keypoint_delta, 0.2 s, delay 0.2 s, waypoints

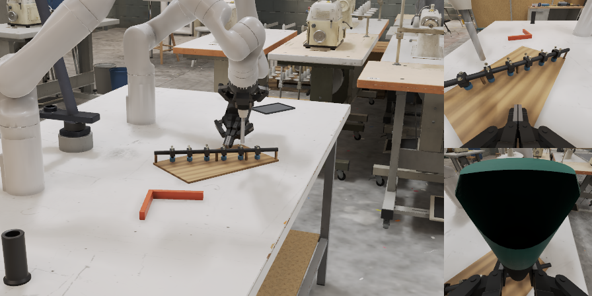R 64 385 1584, 5 65 76, 100 0 -6, 30. L 28 537 1701, -25 58 -78, -95 1 30, 0. Camera 1326, 0 31 95, 100 -1 0

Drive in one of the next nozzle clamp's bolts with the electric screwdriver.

R500500500530499498470499501 L499509499500503503500504503
